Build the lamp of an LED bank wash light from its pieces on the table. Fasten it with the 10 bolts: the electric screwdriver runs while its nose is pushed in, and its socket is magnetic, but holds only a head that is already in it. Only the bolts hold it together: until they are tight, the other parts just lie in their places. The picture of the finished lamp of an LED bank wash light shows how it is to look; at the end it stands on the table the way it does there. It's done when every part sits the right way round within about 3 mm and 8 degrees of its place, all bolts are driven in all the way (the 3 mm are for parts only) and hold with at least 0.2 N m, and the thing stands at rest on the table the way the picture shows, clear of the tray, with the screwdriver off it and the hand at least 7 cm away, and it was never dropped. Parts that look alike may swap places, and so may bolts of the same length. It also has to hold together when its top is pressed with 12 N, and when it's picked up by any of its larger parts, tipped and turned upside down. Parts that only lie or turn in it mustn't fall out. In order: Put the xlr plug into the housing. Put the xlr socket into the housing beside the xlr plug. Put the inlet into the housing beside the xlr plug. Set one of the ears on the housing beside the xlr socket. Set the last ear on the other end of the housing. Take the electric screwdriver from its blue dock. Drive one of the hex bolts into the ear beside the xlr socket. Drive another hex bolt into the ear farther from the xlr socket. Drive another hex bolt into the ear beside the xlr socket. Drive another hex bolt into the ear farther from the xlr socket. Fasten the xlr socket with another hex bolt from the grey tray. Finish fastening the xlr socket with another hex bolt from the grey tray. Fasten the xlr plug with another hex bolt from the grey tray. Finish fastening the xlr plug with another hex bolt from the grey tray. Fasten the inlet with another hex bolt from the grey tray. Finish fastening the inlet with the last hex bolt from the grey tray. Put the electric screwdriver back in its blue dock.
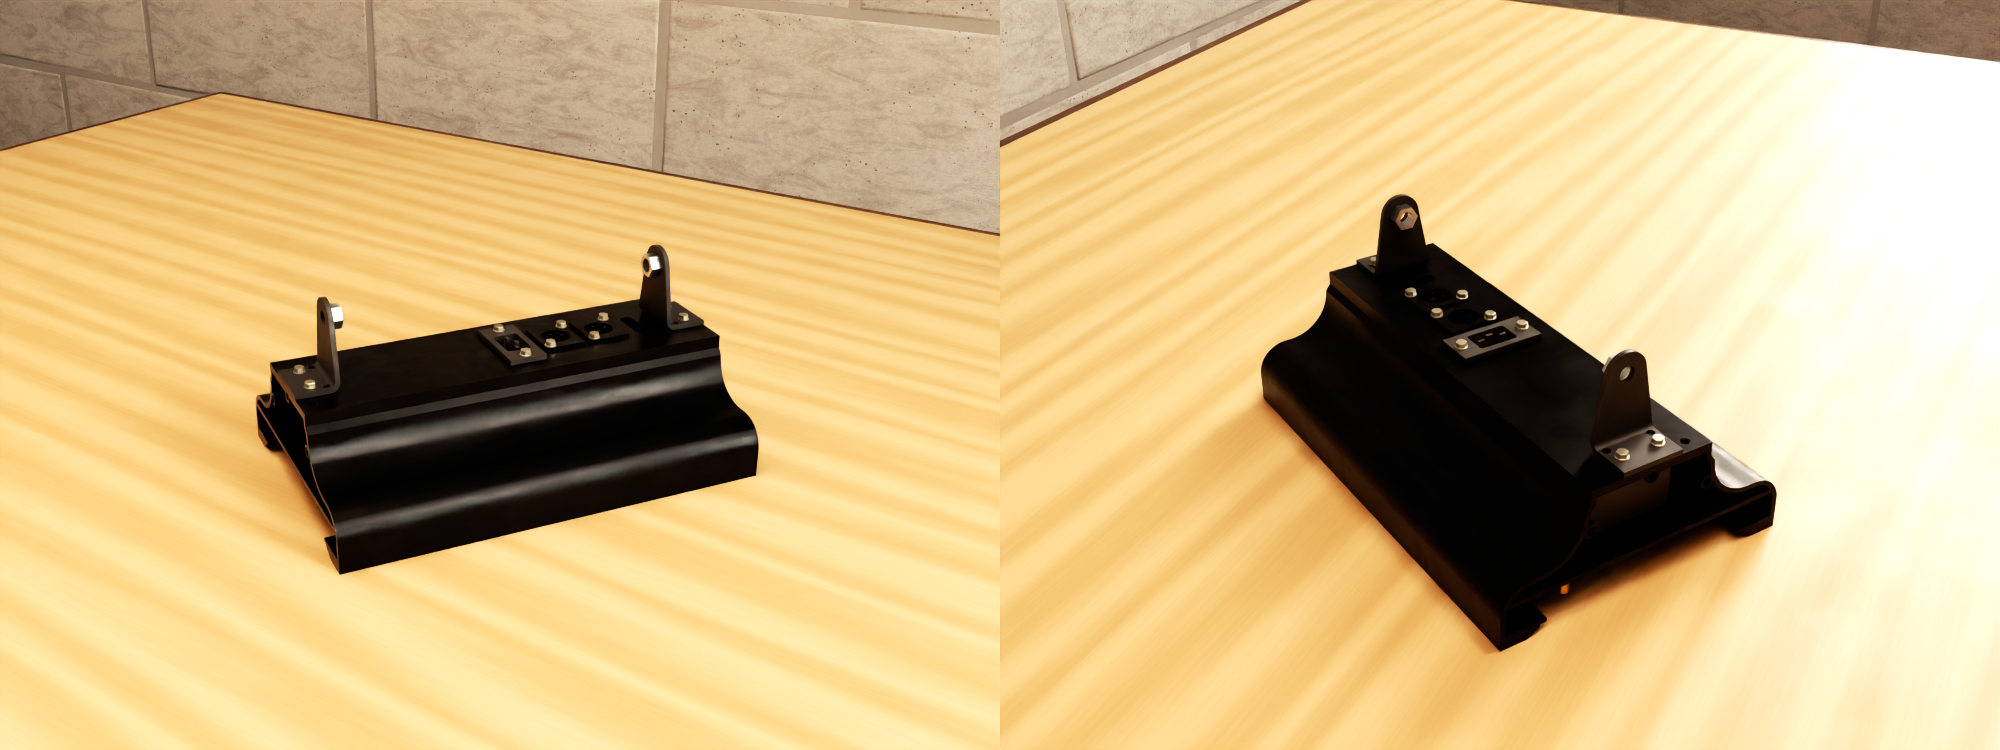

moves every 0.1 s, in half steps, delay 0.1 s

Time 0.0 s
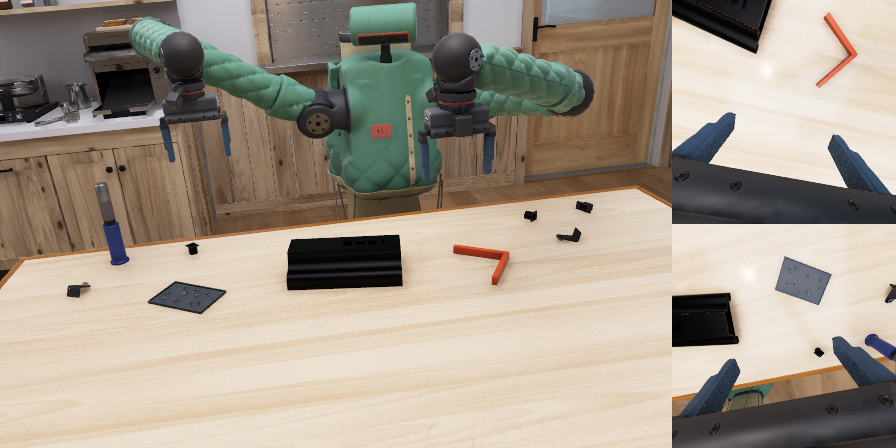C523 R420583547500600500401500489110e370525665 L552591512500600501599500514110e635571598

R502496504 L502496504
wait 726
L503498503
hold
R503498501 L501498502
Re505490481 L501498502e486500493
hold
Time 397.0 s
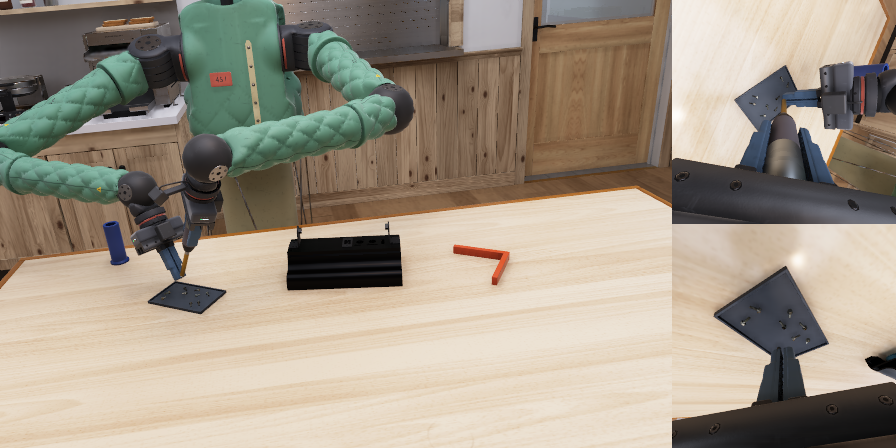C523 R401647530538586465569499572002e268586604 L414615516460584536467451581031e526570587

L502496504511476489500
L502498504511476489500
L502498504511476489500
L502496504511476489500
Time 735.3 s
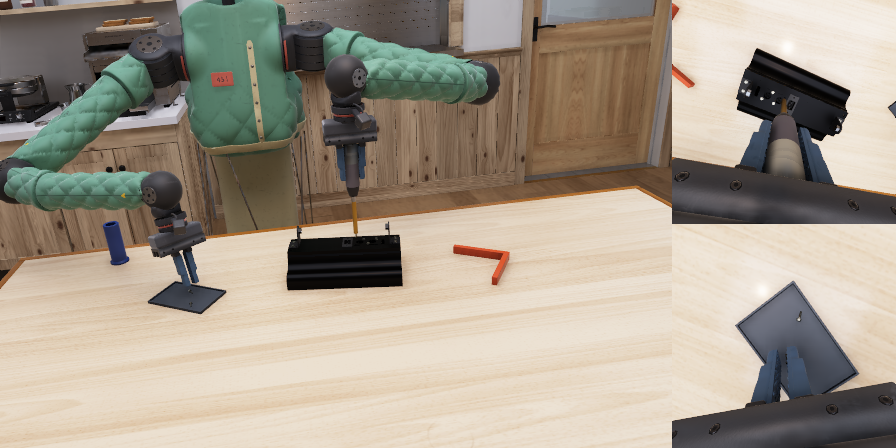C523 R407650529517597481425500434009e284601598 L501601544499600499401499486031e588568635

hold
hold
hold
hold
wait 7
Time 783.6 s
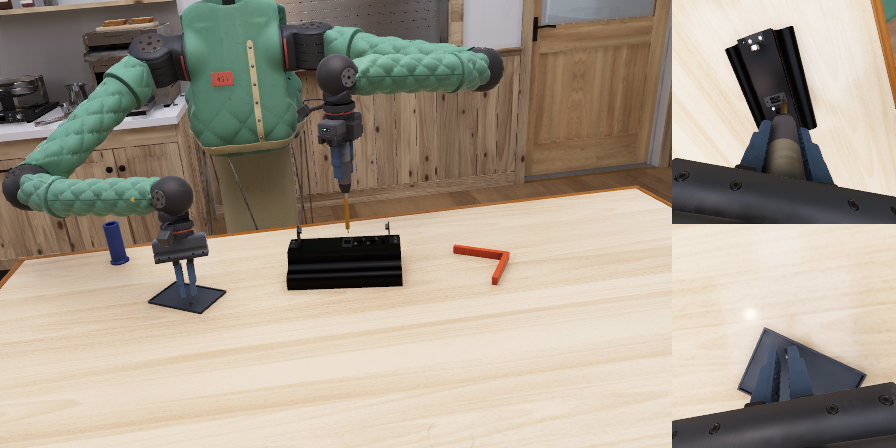C523 R409651516506597475402500479011e295604592 L496601555498600501553500585031e590559637

hold
hold
hold
hold
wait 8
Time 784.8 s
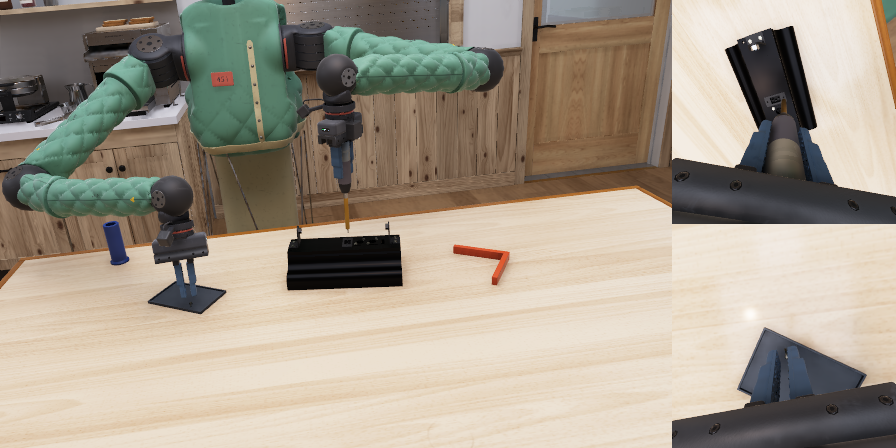C523 R409651516506597475402500479011e295604592 L496601555498600501553500585031e590559637

hold
hold
hold
hold
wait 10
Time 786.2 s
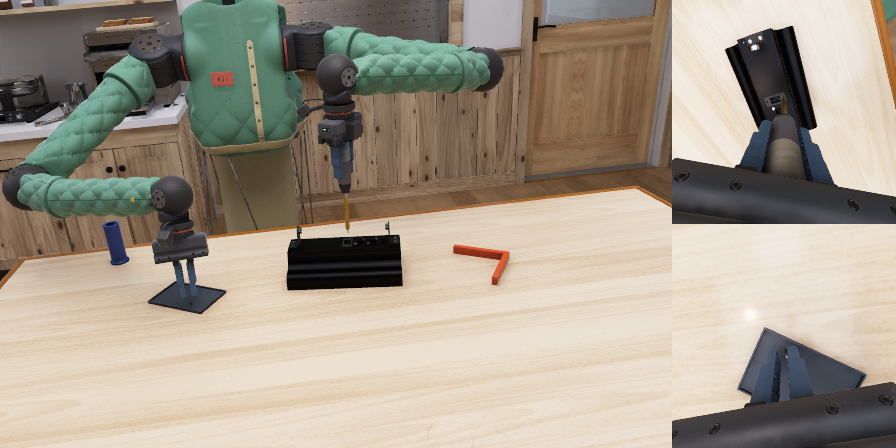C523 R409651516506597475402500479011e295604592 L496601555498600501553500585031e590559637

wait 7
L499500503
L499506503
L497508503
L499508503
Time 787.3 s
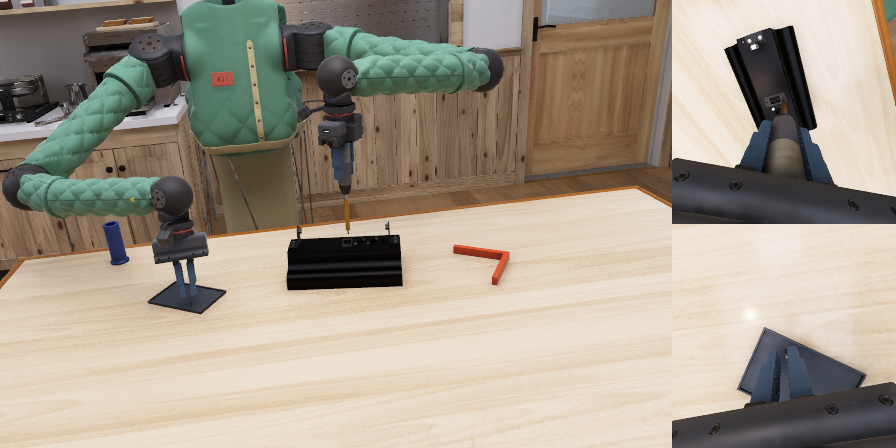C523 R409651516506597475402500479011e295604592 L496602555498600501553500585031e591560637

L499506503
L497504503
hold
hold
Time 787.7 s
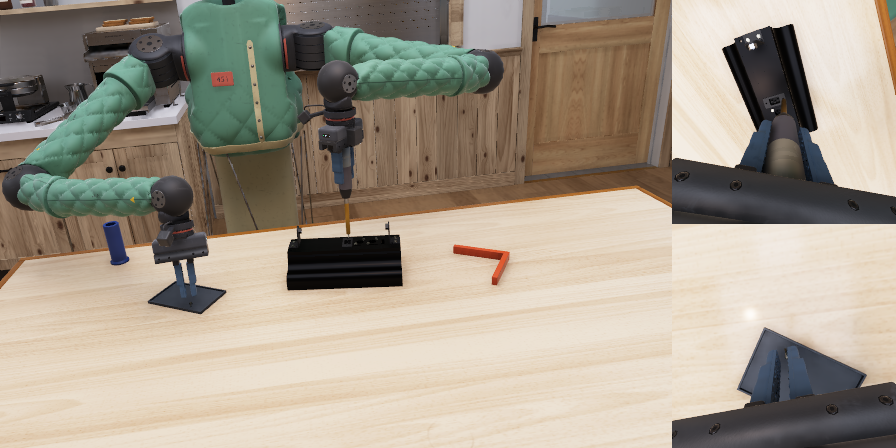C523 R409651516506597475402500479011e295604592 L496605555499600501553500585031e591561638

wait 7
L496496502
L496500500497500499500
hold
L499500503
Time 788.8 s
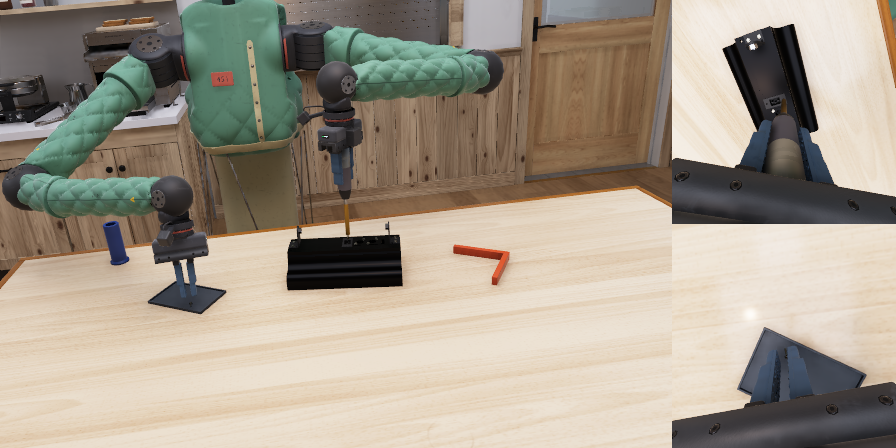C523 R409651516506597475402500479011e295604592 L495605555499600501553500585031e590561637

L498500505
L496500506
L495498504
L494498500
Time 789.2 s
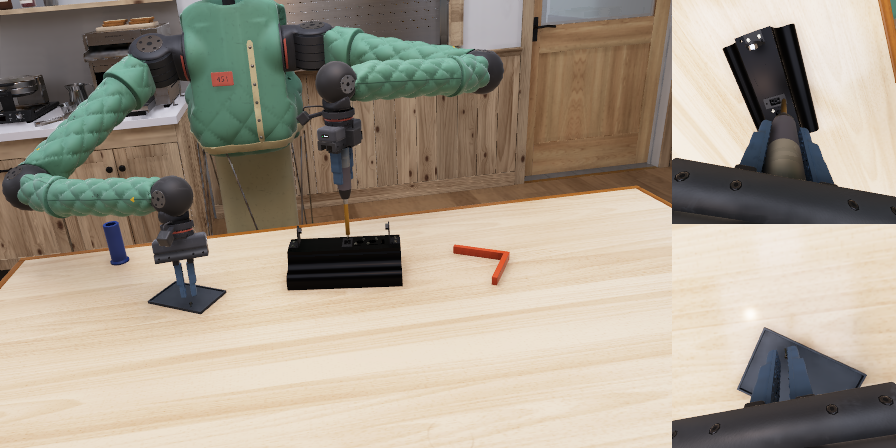C523 R409651516506597475402500479011e295604592 L495605555499600500553501585031e591561638

L495498498
L499494498
L501494502
hold
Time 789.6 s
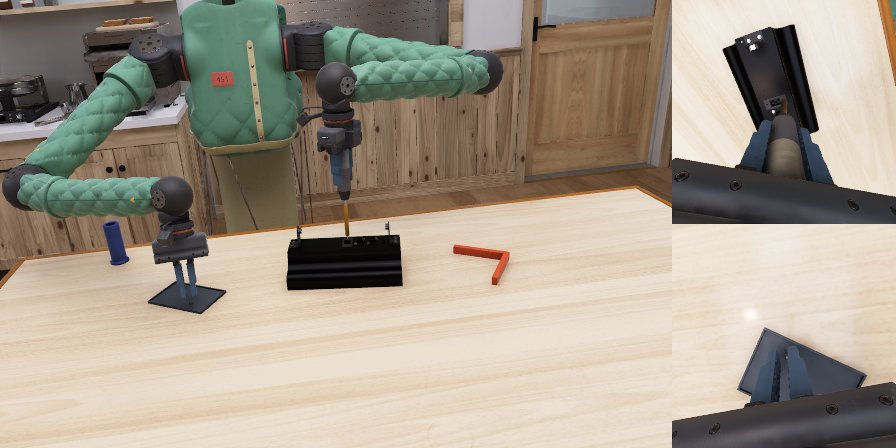C523 R409651516506597475402500479011e295604592 L495605555499600501553500585031e590561637

L499496503
L499496503
hold
hold
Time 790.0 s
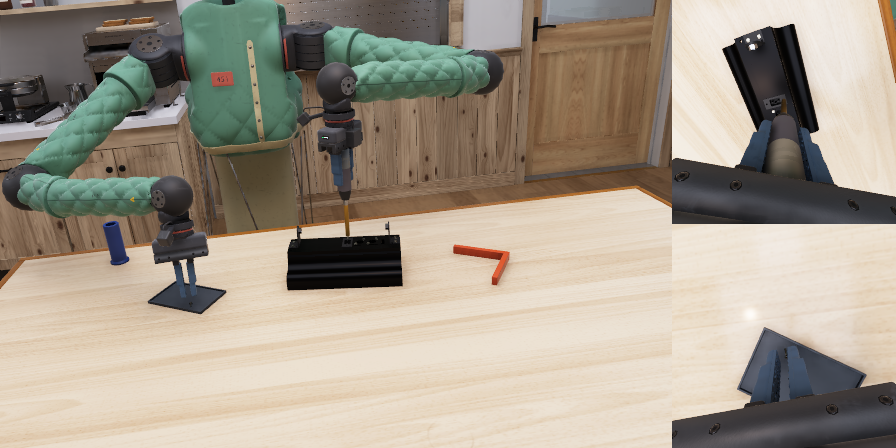C523 R409651516506597475402500479011e295604592 L495606555499600500553500585031e591561638

hold
Le487538490
Re506498493
hold
hold
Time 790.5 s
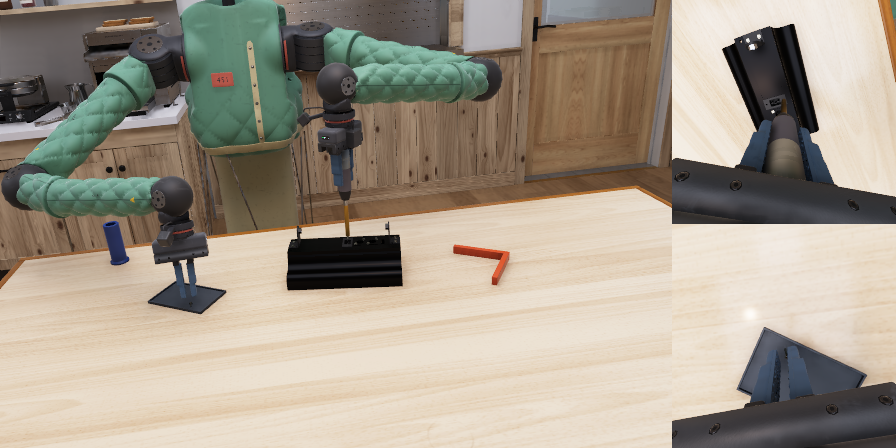C523 R408651516506597475402500479011e294604592 L495606555499600500553500585031e590566638

L497498503
L496504502
L496510502
L498512501
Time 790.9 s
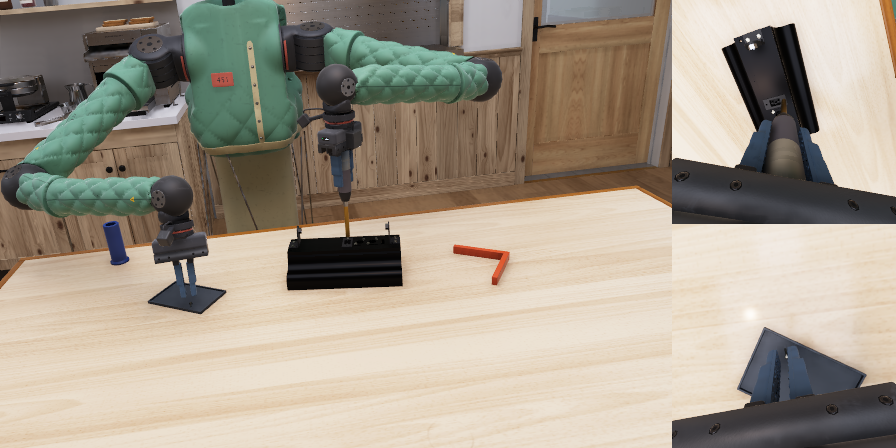C523 R408651516506597475402500479011e294603592 L495606555499600500553500585031e590566638

L499514503
L499506503
hold
L498504501
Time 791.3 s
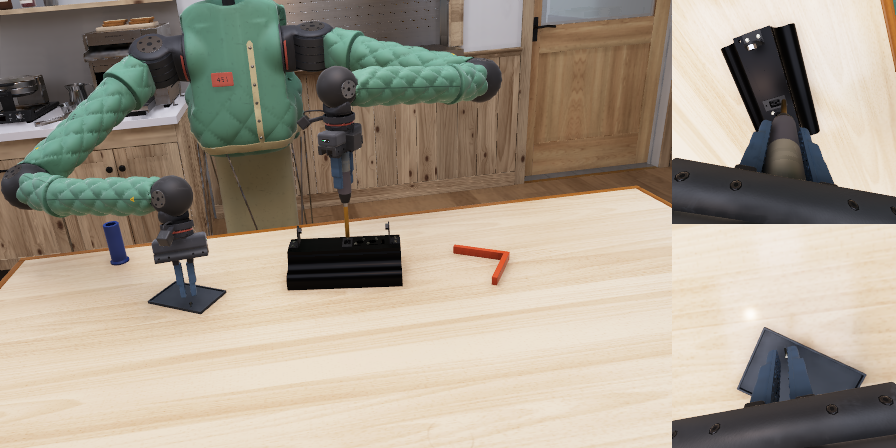C523 R408651516506597475402500479011e295603592 L495607555499600500553501585031e590567638

hold
hold
hold
Le491522495
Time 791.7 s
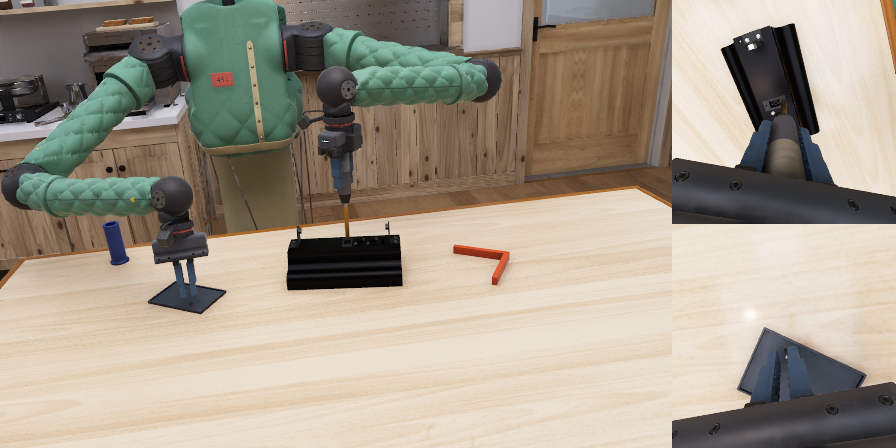C523 R408651516506597475402500479011e295603592 L495607555499600501553500585031e590567638

L499504503
L499506503
hold
hold
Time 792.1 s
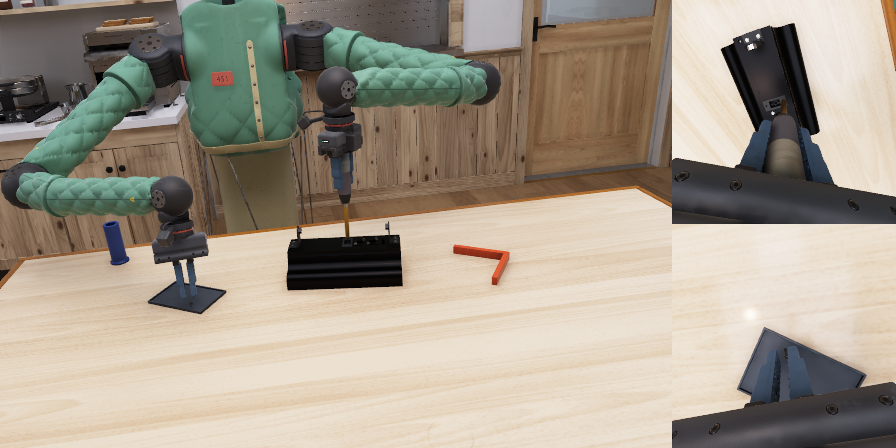C523 R408651516506597475402500479011e295603592 L495608555499600500553500585031e589569638

hold
L498506501
hold
hold
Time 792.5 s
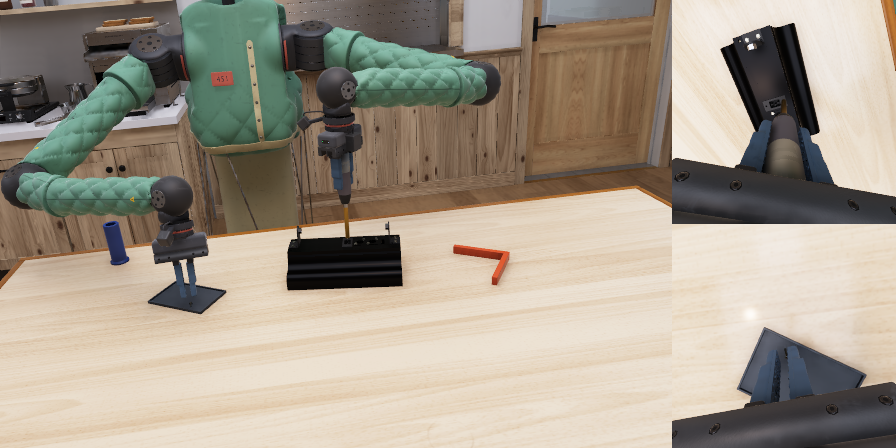C523 R408651516506597475402500479011e295603592 L495608555499600501553500585031e589569638

L499504503
hold
L499506503
hold
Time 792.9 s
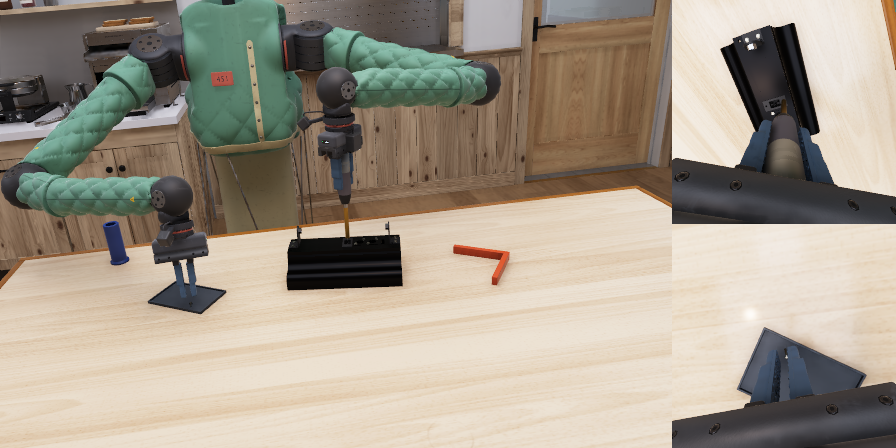C523 R408651516506597475402500479011e295603592 L495608555499600500553500585031e589569638

hold
hold
hold
L499506503
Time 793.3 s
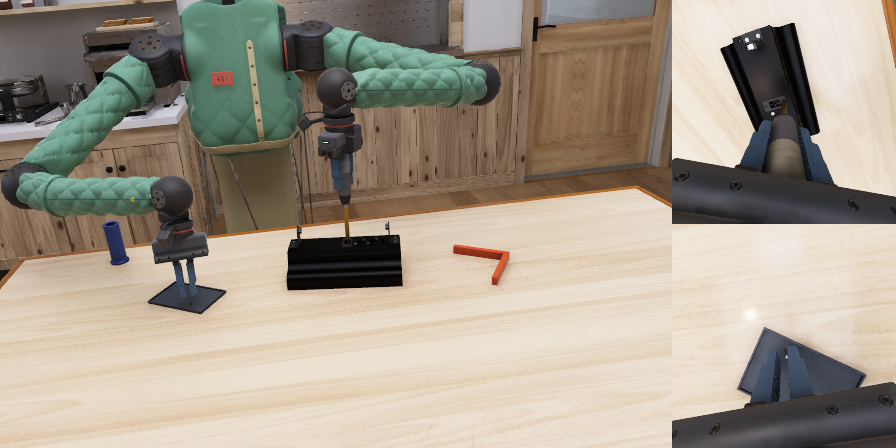C523 R408651516506597475402500479011e295603592 L495608555499600500553500585031e589569638

hold
hold
hold
hold
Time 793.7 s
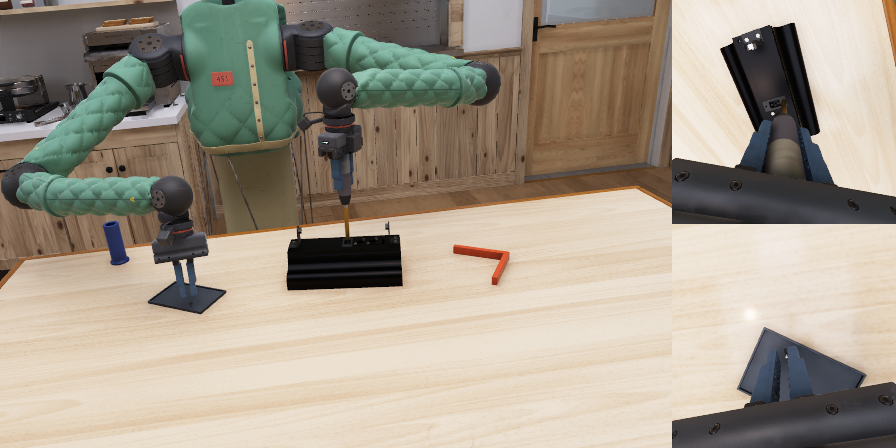C523 R408651516506597475402500479011e295603592 L495608555499600500553501585031e589569638

L498506501
hold
hold
hold
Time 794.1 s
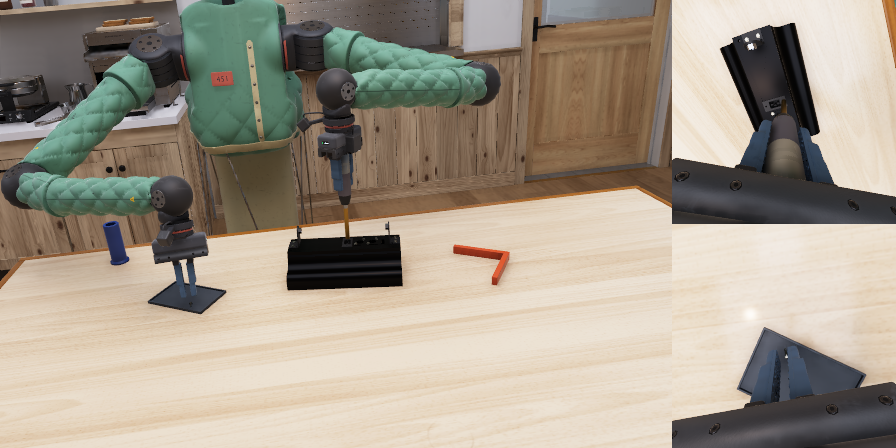C523 R408651516506597475402500479011e295603592 L495608555499600501553500585031e589569638

hold
hold
hold
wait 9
R498504501500498500500
